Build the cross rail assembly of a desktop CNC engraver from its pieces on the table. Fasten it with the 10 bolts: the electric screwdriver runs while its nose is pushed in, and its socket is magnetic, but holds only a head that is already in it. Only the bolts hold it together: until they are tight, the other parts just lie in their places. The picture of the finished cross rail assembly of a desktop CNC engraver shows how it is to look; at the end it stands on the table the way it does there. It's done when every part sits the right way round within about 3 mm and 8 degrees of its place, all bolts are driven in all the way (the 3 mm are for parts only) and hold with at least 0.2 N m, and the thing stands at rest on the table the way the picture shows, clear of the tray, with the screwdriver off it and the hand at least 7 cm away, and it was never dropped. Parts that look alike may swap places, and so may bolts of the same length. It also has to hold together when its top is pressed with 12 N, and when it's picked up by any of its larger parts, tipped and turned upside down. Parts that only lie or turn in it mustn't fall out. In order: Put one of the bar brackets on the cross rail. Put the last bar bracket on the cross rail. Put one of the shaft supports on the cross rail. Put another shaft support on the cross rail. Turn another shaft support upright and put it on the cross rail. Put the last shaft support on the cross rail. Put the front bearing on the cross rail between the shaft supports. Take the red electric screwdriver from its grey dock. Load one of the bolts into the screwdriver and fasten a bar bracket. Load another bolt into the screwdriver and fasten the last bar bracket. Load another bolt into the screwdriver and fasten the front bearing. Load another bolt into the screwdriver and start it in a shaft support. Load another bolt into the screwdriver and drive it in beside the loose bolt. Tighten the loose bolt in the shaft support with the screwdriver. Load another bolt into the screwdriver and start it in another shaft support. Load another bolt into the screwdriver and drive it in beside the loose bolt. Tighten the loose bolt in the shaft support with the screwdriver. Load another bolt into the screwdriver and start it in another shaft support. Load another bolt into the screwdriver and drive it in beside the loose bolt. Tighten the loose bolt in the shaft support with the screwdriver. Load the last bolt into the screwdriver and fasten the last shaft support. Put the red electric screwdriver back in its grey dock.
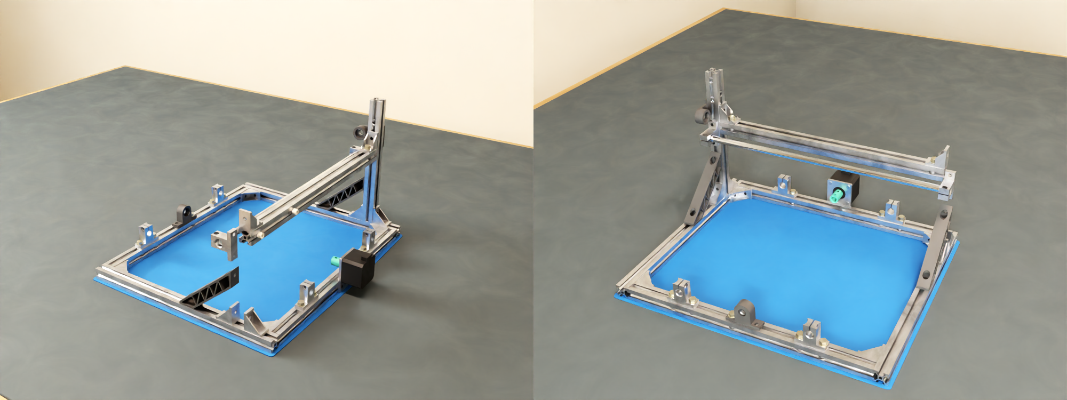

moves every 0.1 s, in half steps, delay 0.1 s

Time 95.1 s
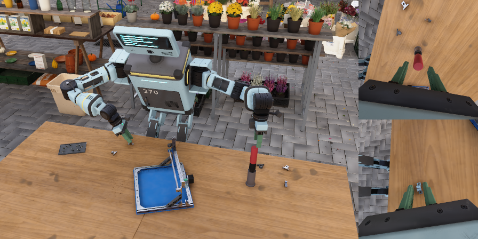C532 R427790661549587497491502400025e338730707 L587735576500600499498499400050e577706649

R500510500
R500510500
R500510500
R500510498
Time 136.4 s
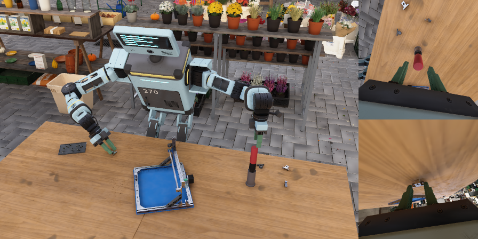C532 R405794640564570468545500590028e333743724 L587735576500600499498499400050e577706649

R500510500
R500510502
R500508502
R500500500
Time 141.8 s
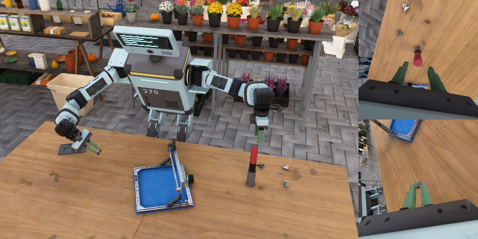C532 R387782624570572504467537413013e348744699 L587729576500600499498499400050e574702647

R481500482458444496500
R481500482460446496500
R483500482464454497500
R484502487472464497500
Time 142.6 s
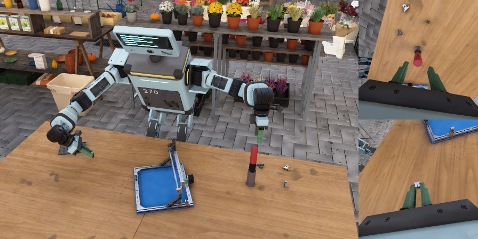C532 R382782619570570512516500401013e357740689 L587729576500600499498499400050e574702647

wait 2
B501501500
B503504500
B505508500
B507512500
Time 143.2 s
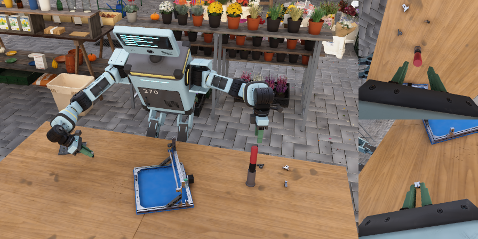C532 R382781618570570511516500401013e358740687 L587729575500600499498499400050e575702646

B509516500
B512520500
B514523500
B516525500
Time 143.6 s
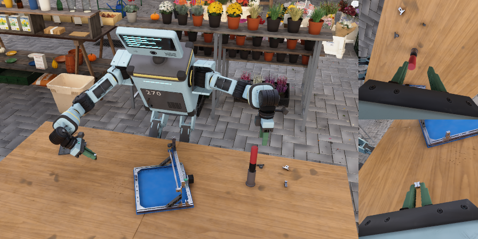C532 R388781612570570511516500401013e365740680 L593729569500600499498499400050e582702639

B517528500
B518531500
B520533499
B521535499
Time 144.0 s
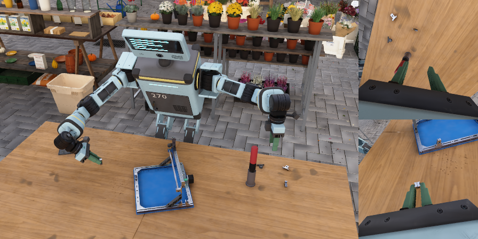C532 R398781601570570511516500401013e375740669 L603729558500600499498499400050e592702628

B523537500
B523538500
B523538500
B523538500
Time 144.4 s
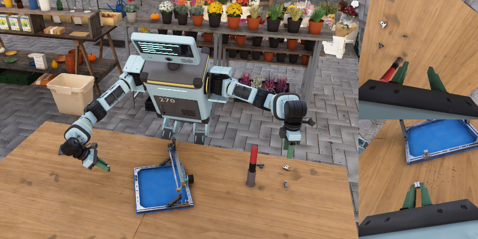C532 R411782587570570511516500401013e388740655 L616729544500600499498499400050e605702614

B524538500
B524538500
B523538500
B522537500
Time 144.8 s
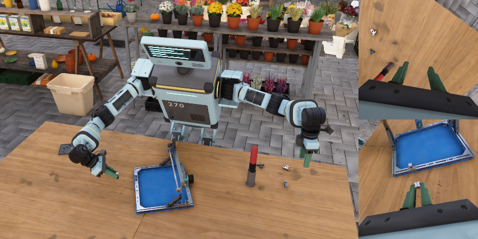C532 R426782571570570511516500401013e401740641 L631729528500600500498500400050e618702599

B521535499
B520533500
B518531500
B517528500
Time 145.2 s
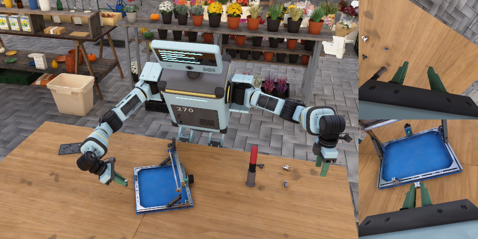C532 R436782560570570511516500401013e413740629 L641729517500600499498499400050e630702587

B515525500
B514522500
B512519500
B509515500
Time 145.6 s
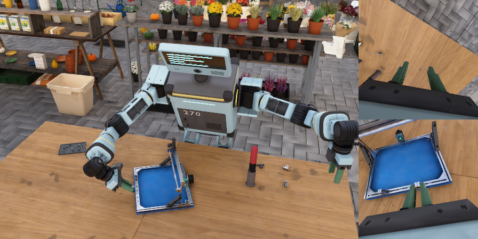C532 R444781551570570511516500401013e420740620 L649729508500600500498500400050e637702578

B507511500
B505508500
hold
hold
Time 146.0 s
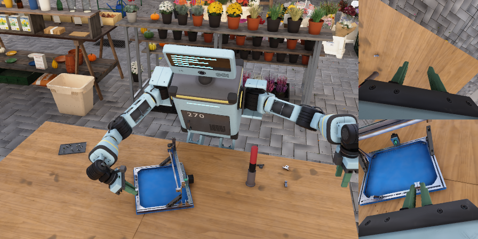C532 R448782547570570511516500401013e423740617 L653729504500600500498500400050e640702575

hold
hold
hold
hold
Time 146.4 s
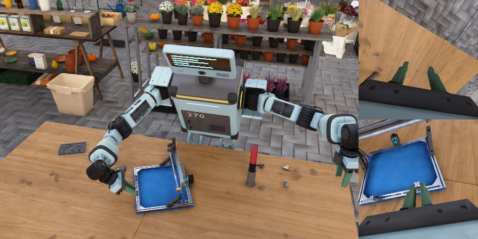C532 R448782547570570511516500401013e423740617 L653729504500600499498499400050e640702575

hold
hold
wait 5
R500514502
R501538504
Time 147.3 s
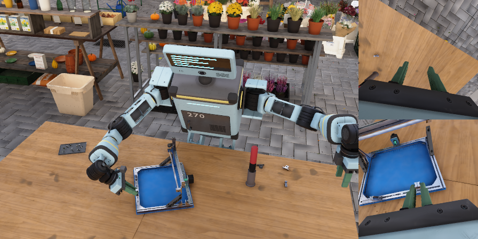C532 R448782547570570511516500401013e423740617 L653729504500600499498499400050e640702575

R501540506
R502520502
hold
R500500500
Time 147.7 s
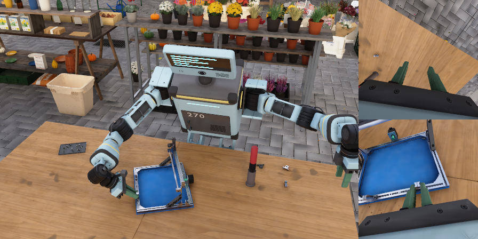C532 R448788548570570511516500401013e424743618 L653729504500600499498499400050e640702575

hold
hold
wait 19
R500502500500498502500
R498506500499498504500
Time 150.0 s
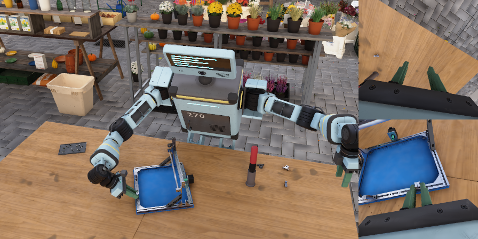C532 R448788548570571512516500401013e424742618 L653729504500600499498499400050e640702575

R496508497
R496510499
R498510502
R500510502
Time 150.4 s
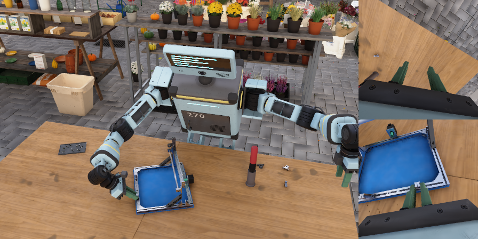C532 R447790548569571512517500401013e425743617 L653729504500600499498499400050e640702575

hold
R500500500
hold
hold
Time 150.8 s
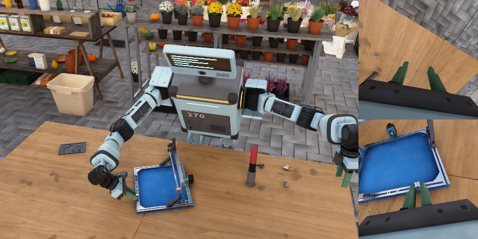C532 R447790548569572512516500401013e425743617 L653729504500600499498499400050e640702575

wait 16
R500500500500500500514
R500500500500500500510
hold
hold
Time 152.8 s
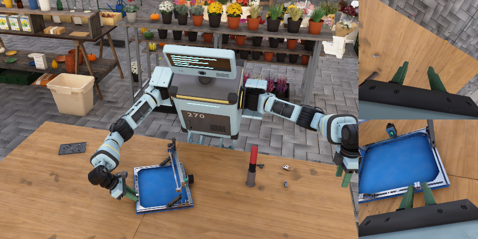C532 R447790548569572512516500401023e425743617 L653729504500600499498499400050e640702575

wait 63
R500496500 L496504501500502500500
R500486500 L485514501502506500500
R500474500 L473530511506512499496
R498466500 L465546534512524500500e539536522
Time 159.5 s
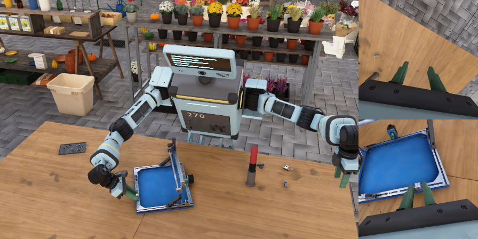C532 R447787548569572512516500401023e424742618 L650732505501600501493501400047e642705576

R493456507500500502500 L462550560516534501495e556528537
R481444523500500508500e462484527 L466542581520540502500e560510548
R468438539499498514503 L465532593524546505496e555492550
R455444550498500520500e439488553 L469526598527548507500e544486545
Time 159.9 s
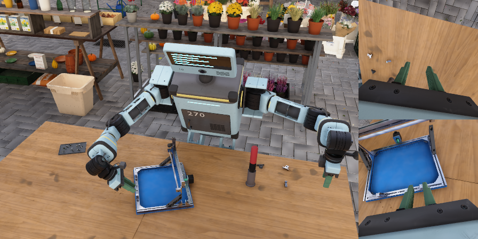C532 R443777553564576512517502401023e417738623 L642742521503599515465515407038e654709585

R452432546493500525496 L470514592526550511497e533474539
R455448554498500530500 L474524593530550512500e526480534
R453430550496500532500 L471518584529550516496e519478526
R453440554495500534500 L474532579529550518500e513492519
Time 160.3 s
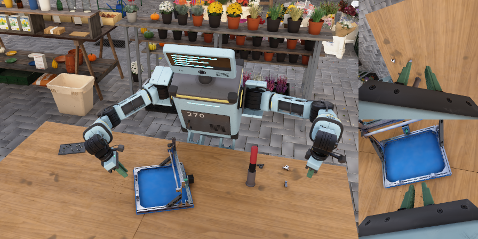C532 R433762563547588509516501401019e405730634 L635746540504594534433527431031e660704593

R451440554495500534495e460452549 L475540575529550520496
R449444553497500534500e464436550 L480548571530548522500
R447434551496498532500 L483554564530546524497
R449442551496498532500e478446549 L488570559530544524500e504520501
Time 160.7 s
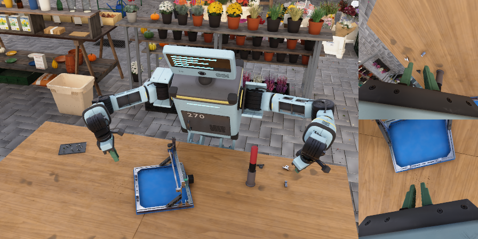C532 R422750575523597505517501401014e398720645 L631757555505585552410526466024e662707595

R452440550496500530497e482444549 L486572552528540526500
R452442550497500526500e484448548 L484576552525538527500
R459452545498500520500 L484576552523534527500
R469460533499500514500e494472531 L486572548522528525500
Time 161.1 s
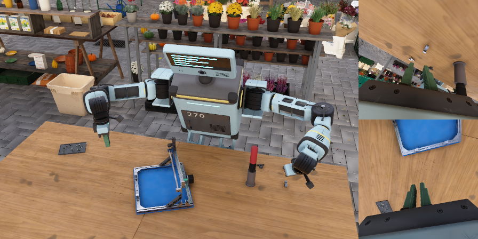C532 R412738585504600501516501401011e394710655 L627773566507575566401511498024e662712594

R480472520500500508500 L490564541517522520500
R490490508 L493550527510512512500
R497500504 L495532515505506505500
L497514504
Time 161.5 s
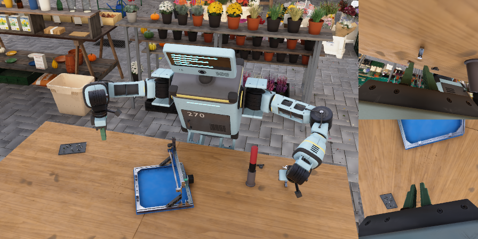C532 R409734588500600502516502401011e394707658 L625784573507569572400500510024e660715592

hold
hold
hold
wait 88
L502504498500498502500
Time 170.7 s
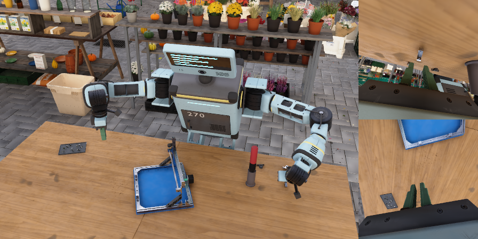C532 R409734588500600502516502401011e394707658 L625784573507569572400500510024e660715592

L503506496502496502500
L503508496
L501512496
L500512498
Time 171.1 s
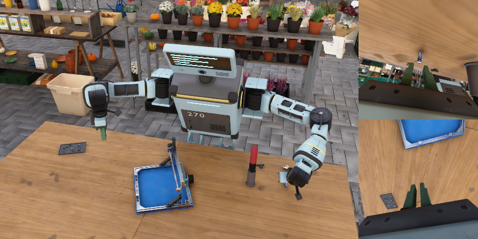C532 R409734588500600502516502401011e394707658 L626787572505569572400499508024e660715592

L498510500
L498510500
L500512498
L500512500
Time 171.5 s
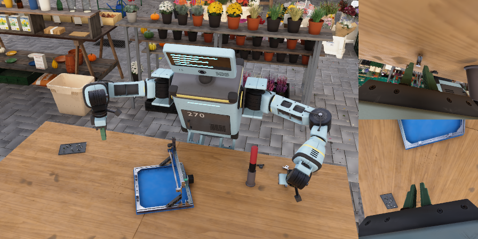C532 R409734588500600502516502401011e394707658 L626789572505569572400499508024e659716591

L500512500
L500512500
L500512500
L502512500
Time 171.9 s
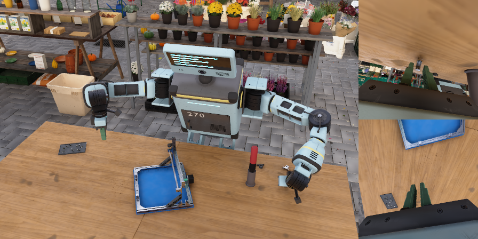C532 R409734588500600502516502401011e394707658 L626791572505569572400499508024e659717590

L502512500
L500510500
L500512500
L500512500
